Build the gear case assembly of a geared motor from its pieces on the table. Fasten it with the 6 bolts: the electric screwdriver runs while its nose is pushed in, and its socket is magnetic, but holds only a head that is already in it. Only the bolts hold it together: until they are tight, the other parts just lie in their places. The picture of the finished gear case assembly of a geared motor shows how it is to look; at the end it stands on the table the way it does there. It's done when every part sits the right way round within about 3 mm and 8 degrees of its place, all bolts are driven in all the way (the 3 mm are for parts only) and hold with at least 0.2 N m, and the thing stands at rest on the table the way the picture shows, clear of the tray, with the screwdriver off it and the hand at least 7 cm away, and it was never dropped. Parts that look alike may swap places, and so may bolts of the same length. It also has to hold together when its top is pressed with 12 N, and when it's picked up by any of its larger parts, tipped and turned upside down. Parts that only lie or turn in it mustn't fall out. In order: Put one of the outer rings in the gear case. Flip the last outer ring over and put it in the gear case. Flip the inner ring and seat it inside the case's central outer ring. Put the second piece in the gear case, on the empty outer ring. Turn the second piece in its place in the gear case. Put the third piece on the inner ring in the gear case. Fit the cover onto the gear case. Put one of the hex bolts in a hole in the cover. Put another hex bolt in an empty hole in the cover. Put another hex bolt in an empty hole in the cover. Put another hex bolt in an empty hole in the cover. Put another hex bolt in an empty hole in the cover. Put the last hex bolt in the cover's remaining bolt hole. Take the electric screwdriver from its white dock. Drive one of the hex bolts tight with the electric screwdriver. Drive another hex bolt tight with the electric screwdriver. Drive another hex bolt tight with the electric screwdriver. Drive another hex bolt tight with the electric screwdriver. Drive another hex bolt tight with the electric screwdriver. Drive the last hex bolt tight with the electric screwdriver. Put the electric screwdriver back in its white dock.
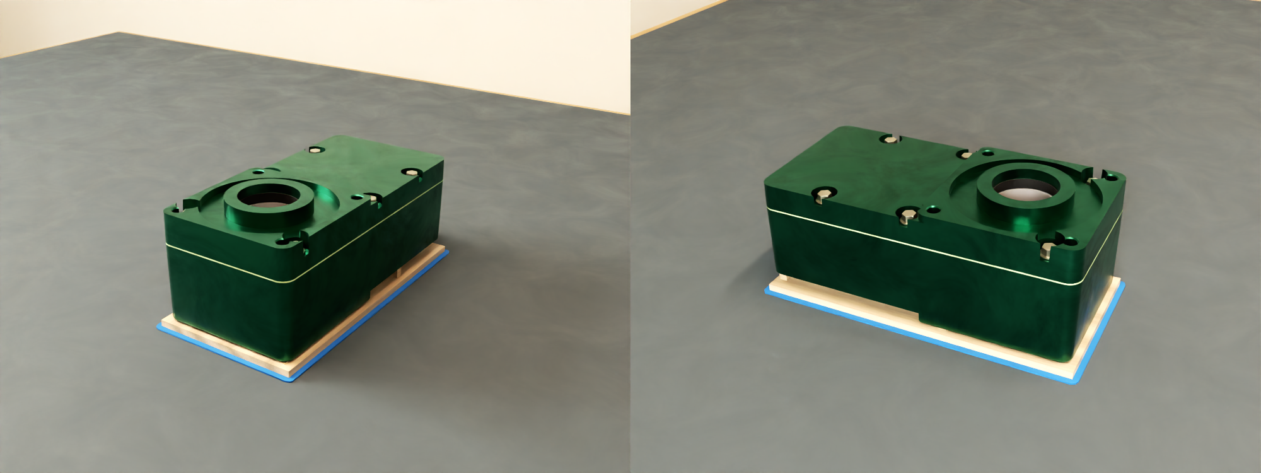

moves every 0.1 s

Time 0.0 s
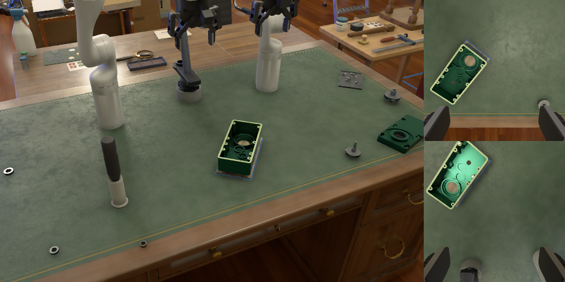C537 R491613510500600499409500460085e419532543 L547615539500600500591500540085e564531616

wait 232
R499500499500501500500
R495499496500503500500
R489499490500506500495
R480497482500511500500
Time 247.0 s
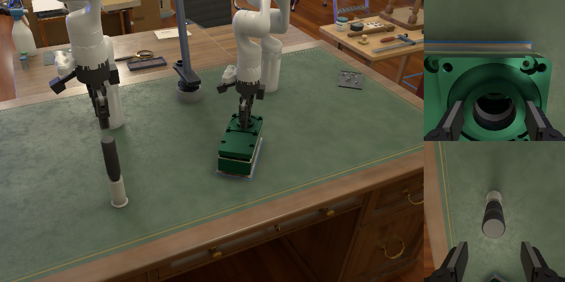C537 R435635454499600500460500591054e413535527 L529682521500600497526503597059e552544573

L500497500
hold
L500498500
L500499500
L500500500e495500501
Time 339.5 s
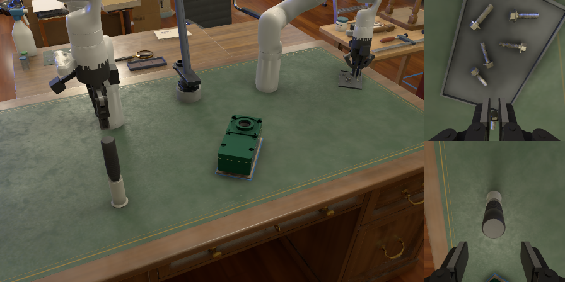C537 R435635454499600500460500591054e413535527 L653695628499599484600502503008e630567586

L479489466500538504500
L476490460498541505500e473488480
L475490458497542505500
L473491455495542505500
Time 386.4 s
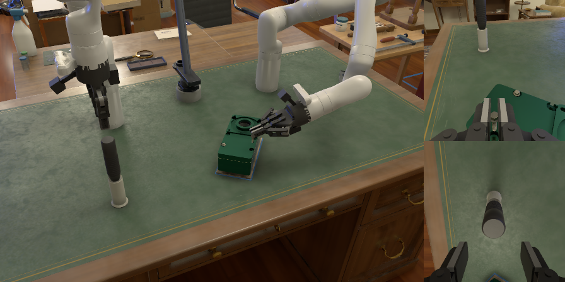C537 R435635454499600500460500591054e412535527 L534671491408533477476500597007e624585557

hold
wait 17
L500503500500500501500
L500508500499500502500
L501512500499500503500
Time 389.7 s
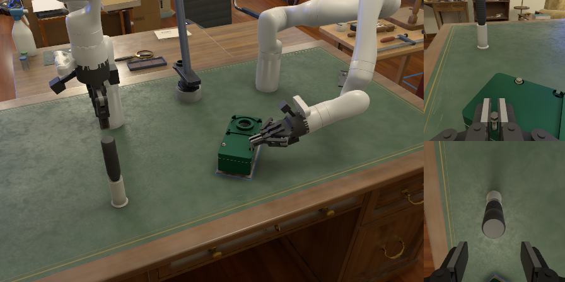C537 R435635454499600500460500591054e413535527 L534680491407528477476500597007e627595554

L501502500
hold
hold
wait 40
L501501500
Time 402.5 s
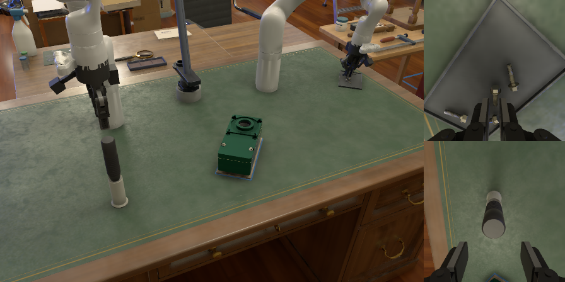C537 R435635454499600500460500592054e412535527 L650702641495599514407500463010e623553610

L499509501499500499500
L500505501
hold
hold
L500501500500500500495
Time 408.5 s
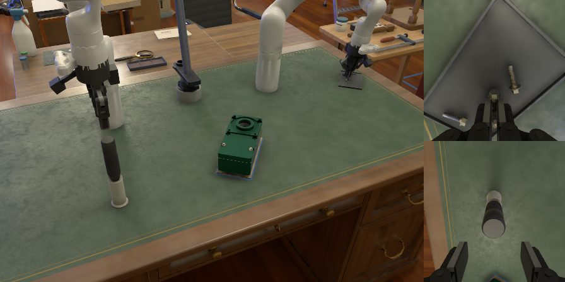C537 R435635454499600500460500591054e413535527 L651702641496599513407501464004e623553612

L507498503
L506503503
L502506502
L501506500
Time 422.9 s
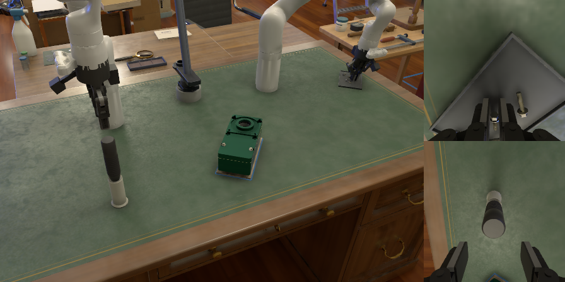C537 R435635454499600500460500591054e413535527 L655702636494599516407500463008e625555604

L486480486499506504500
L475481475499509508500e479488488
L467485465498513511500
L461489460497515513500
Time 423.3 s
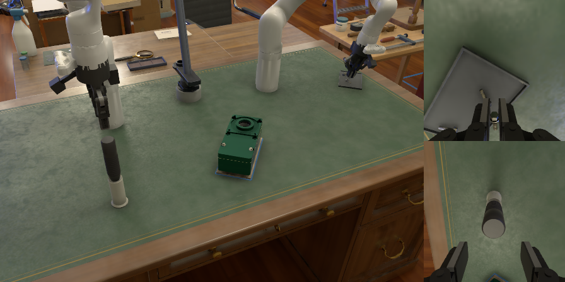C537 R435635454499600500460500591054e413535527 L646695626486598515404491475008e616550601

L459490460496515513500
L459490460495515513500e485494490
L460489461494515513500
L461488461494515513500
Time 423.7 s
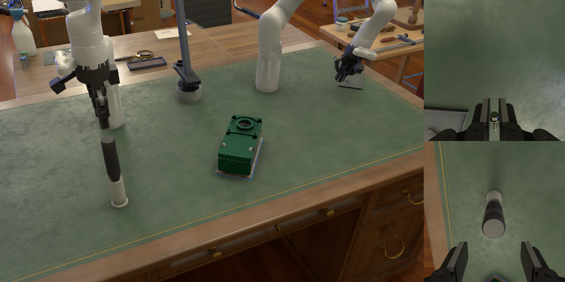C537 R435635454499600500460500591054e413535527 L629690609472595513404472498008e610547597

L460486461493515513500
L460486461492515513500
L462487461492514513500
L462489461492514513500
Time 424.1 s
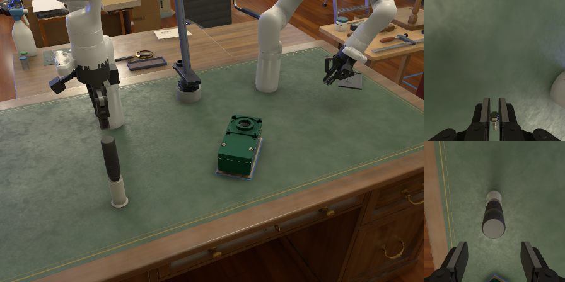C537 R435635454499600500460500591054e413535527 L612684593458590512413457522008e605546595

L461489461491514513500
L461488462490513513500
L461489462489513513500
L461491462488513513500e504506489
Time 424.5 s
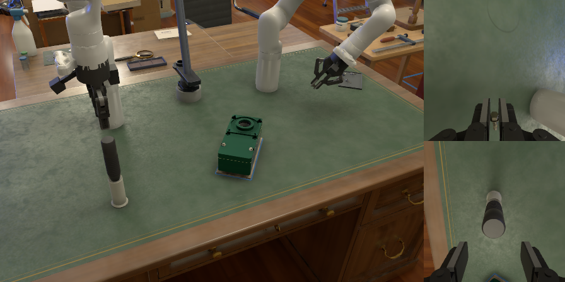C537 R435635454499600500460500591054e413535527 L596679576445583510428447545008e605546592

L461492462488512513500
L461492462488512513500
L460491462487511513500
L460492462486511513500
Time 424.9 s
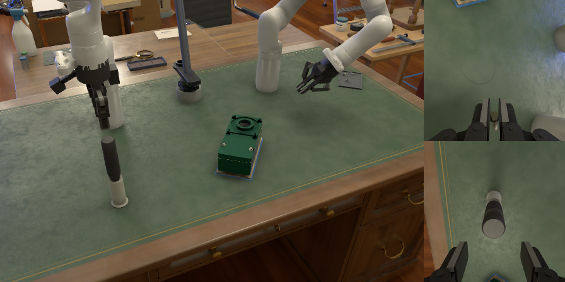C537 R435635454499600500460500591054e413535527 L579676561433574508448446566008e608550587

L461494463486511512500
L463495463486510512500
L464495463485509512500
L464495463485509512500
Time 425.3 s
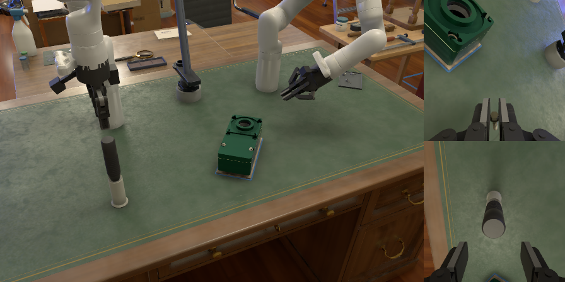C537 R435635454499600500460500591054e413535527 L563673545422563506469454583008e612556580

L464497462484508512500e514523478
L464498462484508512500
L464499463484507512500
L465498463483506512500
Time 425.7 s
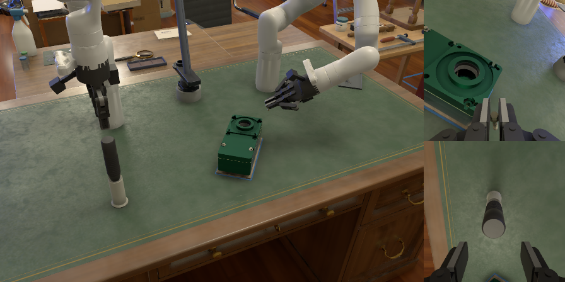C537 R435635454499600500460500591054e413535527 L547672530413550504488470595008e617566570

L466498463483506512500
L468498464484505511500
L471500467485504510500
L477501473488503508500e504526481
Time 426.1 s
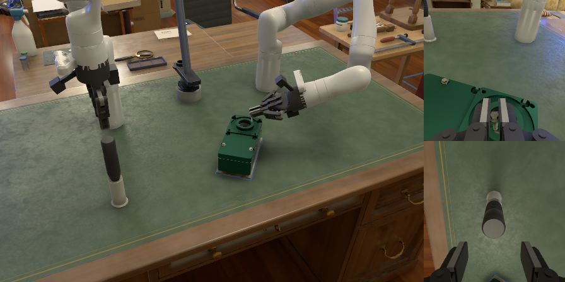C537 R435635454499600499460500591054e413535527 L534671515407537502500492600008e622580560

L485501482492502505500
L492501489495500503500
L497501495
hold
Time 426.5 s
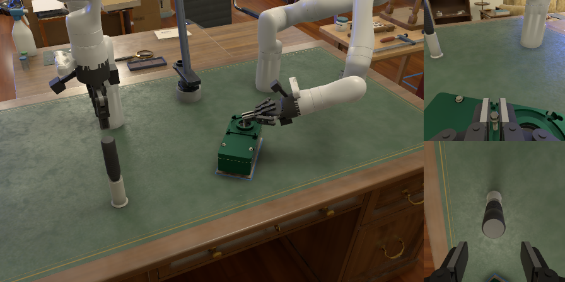C537 R435635454499600500460500591054e412535527 L529671510405532502502500600008e622585556

hold
hold
hold
hold
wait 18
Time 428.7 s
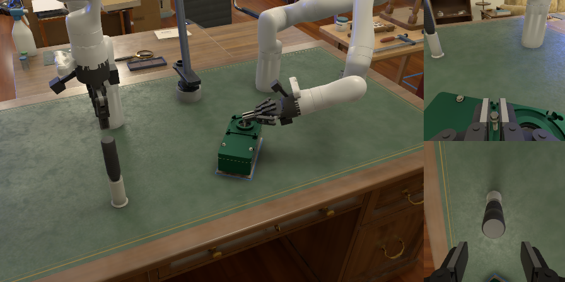C537 R435635454499600500460500591054e413535527 L529671510405532501501500600008e623585556

L496500500
L490500500499500501500
L479501501497500501500
L469503501496500501500
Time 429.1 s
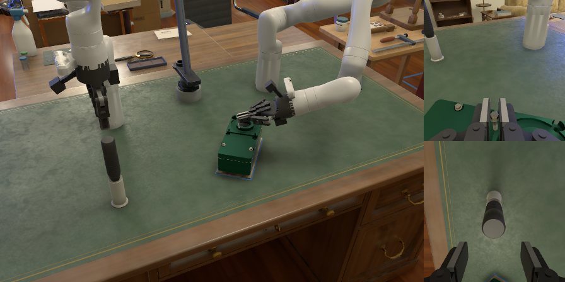C537 R435635454499600500460500591054e412535527 L523671510405531500501503600008e622586555

L470507502497500501500
L483514501
L496516500499499500500
L499513499
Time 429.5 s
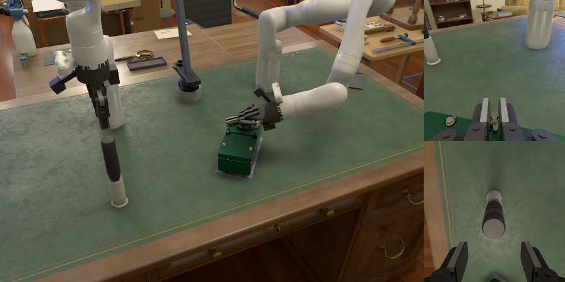C537 R435635454499600500460500591054e413535527 L516677511405530500501505600008e621590551

L500509499
L501506499
L500505500
L500503500
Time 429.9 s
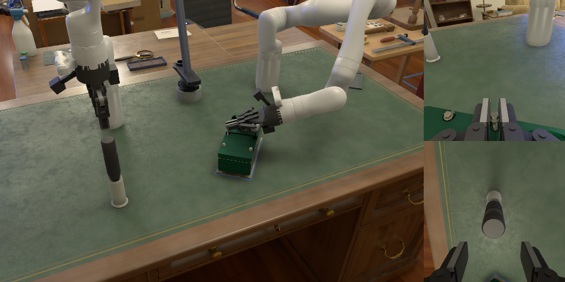C537 R435635454499600500460500591054e412535527 L517679510405530499501505600008e622593550

L500502500
L499501500
hold
L499500500
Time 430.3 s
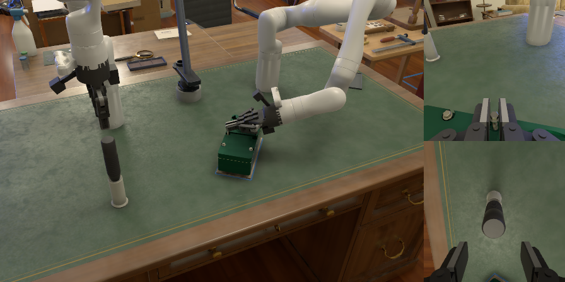C537 R435635454499600500460500591054e413535527 L516679510405530499501505600008e622594550

L500501500
L500502500
L501502500
hold
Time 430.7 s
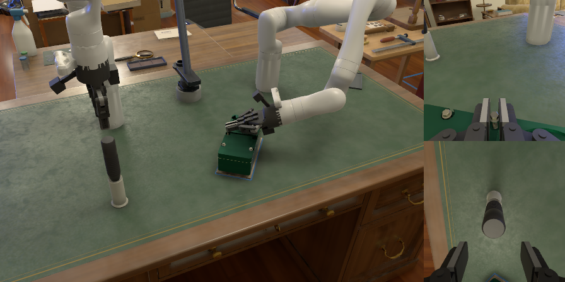C537 R435635454499600500460500591054e413535527 L516680510405530499501505600008e622594550

hold
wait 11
L500501500
L500502500
L500503500
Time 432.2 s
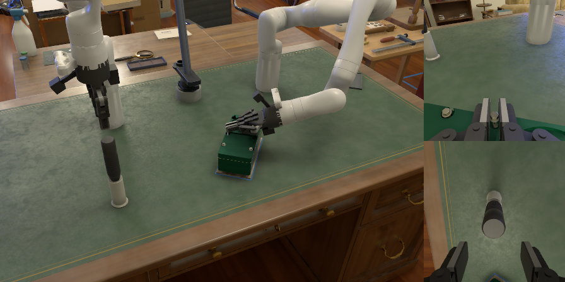C537 R435635454499600500460500591054e413535527 L516681510405530499501506600008e622594550

L500504500
L500504500
L500503500500500500508
L500502500
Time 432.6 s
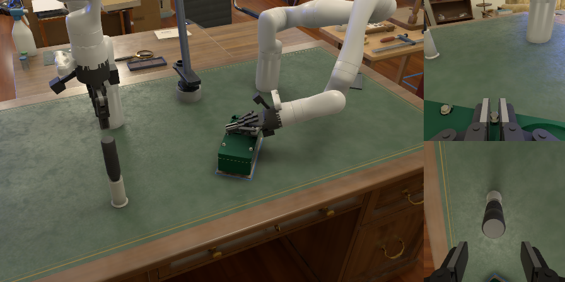C537 R435635454499600500460500591054e413535527 L517682510405530499501506600012e623596549

hold
hold
hold
hold
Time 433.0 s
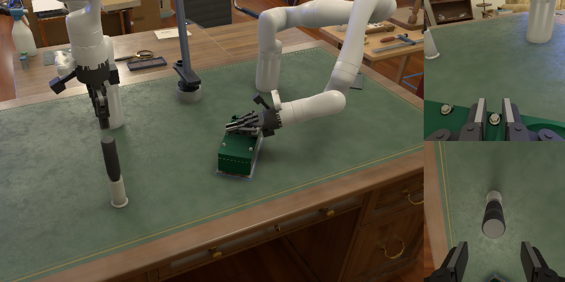C537 R435635454499600500460500591054e413535527 L517682510405530499501506600016e623596549

hold
L502496500
L505490500501500500500e497489503
L511483503506498499500
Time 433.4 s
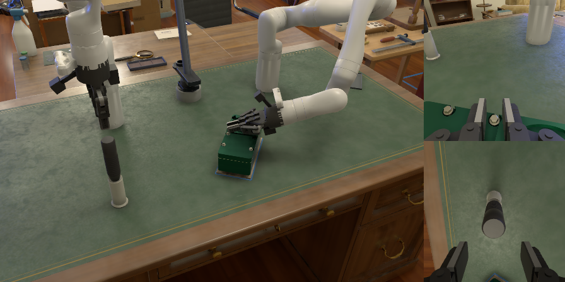C537 R435635454499600500460500591054e413535527 L518679510405530499501504600016e622594550

L515481508513496497500
L518485514520493496500
L519491517525491496500
L518497520527489495500
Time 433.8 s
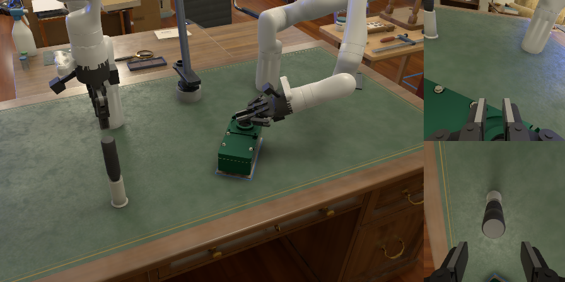C537 R435635454499600500460500591054e412535527 L526674516407536499489474596016e619581556

L517498520528489495500
L517498520527489495500
L518498519527489494500
L518498520527488494500
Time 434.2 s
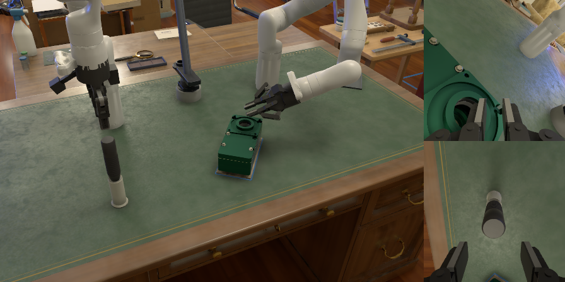C537 R435635454499600500460500591054e412535527 L533673525410544499470440575016e615571562

L517498520526488495500
L518497520525487495500
L518496519525487495500
L518497519525486495500
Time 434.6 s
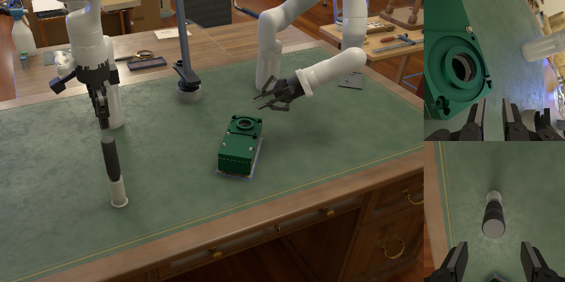C537 R435635454499600500460500591054e412535527 L541672533413550499454421540016e609562567

L517498519525486495500
L517498518525486495500
L517497518524486495500
L517497519524485495500
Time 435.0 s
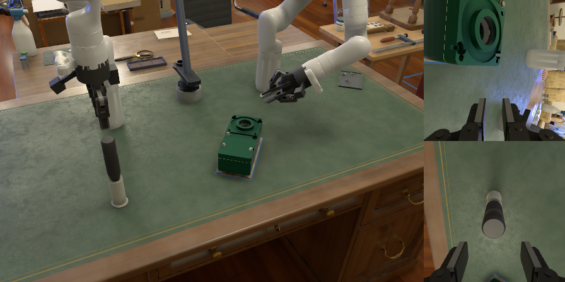C537 R435635454499600500460500591054e413535527 L548671542417556500444417499016e604555572

L516496519524484494500
L516496518523484494500
L517497518523484495500
L519498519523483495500
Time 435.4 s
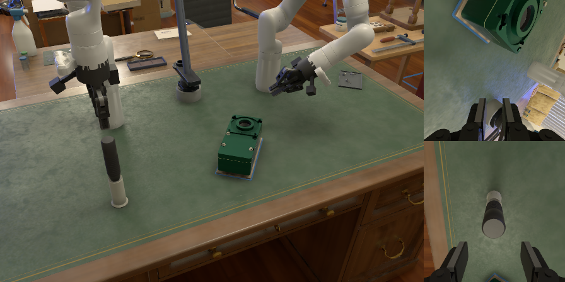C537 R435635454499600500460500591054e413535527 L556669549422562500444429458016e598550577

L518498519522482495503
L518498519522482495500e486491507
L519499519522482495500
L518499519522481495495
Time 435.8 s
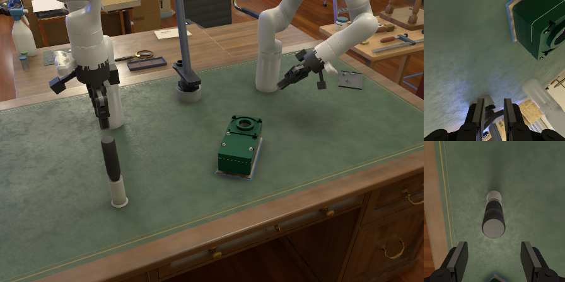C537 R435635454499600500460500591054e413535527 L563669558426568500456452424019e593546581

L518499518522480494500
L518500518522480494500
L518500519521480494500
L518501520521479495500
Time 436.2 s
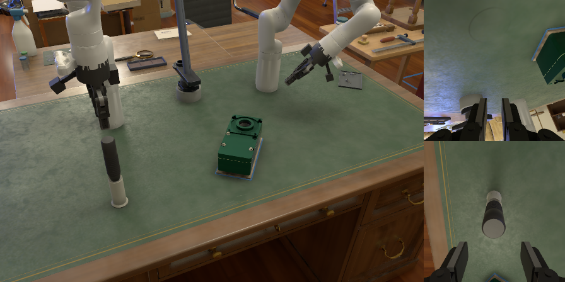C537 R435635454499600500460500591054e412535527 L571668566432573500481482403015e589543584

L518502520520478495500
L519503520520478494500
L519502520520477494500
L519502520520476494500
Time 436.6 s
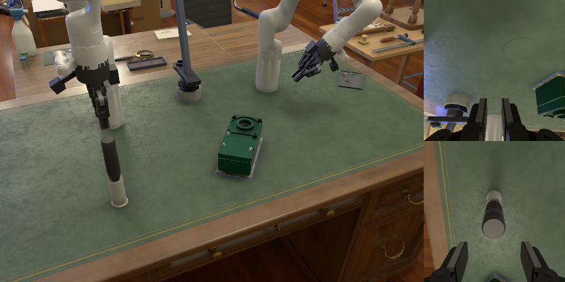C537 R435635454499600500460500591054e412535527 L579669575438578500515511402015e586541586

L520502520520476494500
L520503521519475495500
L520503522519474495500
L520503522519473494500
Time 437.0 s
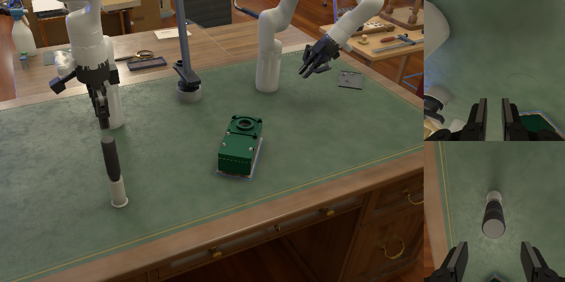C537 R435635454499600500460500591054e412535527 L587670584444583500552534421015e585541587

L520504522519473494500
L521505522518472494500
L522505523518471494500
L523505523518469493500
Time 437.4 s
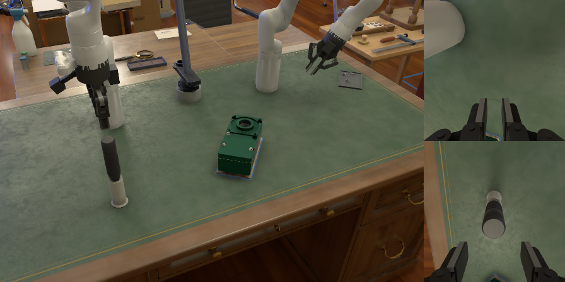C537 R435635454499600500460500591054e412535527 L596672593452588500581544461015e585541587

L523506523518467493500
L522507524517466493500e505507487
L523508526517464493500
L525508528517462493500
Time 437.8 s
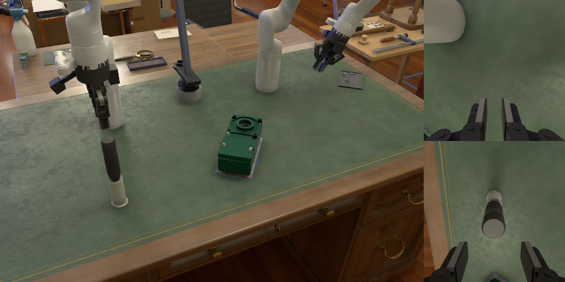C537 R435635454499600499460500591054e412535527 L606675604461592499590539519015e588543582

L528509530517460492500
L529510530516458492500
L528511530514457492500
L528511530513457492500
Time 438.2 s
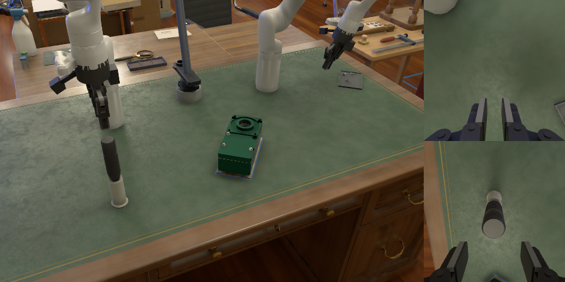C537 R435635454499600499460500591054e412535527 L618679616472596499563519575015e597550576

L529510530512457492500
L530510530510457492500
L529511530509456492500
L528511530508456492500
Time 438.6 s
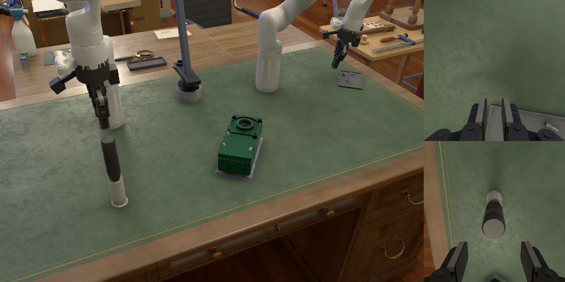C537 R435635454499600499460500591054e412535527 L630684629483599500505501600015e611560572

L528510529506456491500
L528509528505457491500
L526510527504459492500
L522509524502464493500
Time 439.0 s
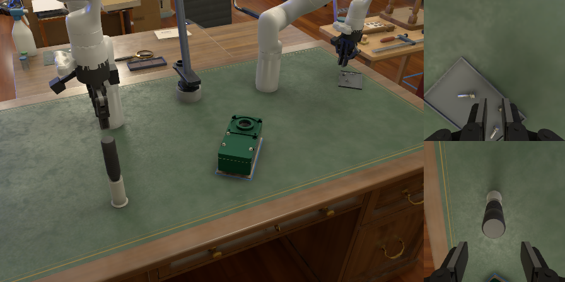C537 R435635454499600499460500591054e412535527 L642688641494600500446497584015e625570573

L518507520501471494500
L513504513500480496500
L508503508500487497500
L504502504500493498500
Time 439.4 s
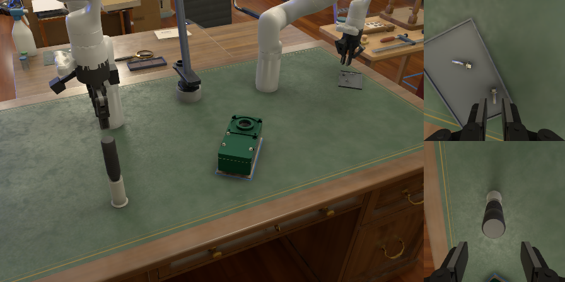C537 R435635454499600500460500591054e412535527 L647690646500600500425500566015e632575577

hold
hold
hold
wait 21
L500503500
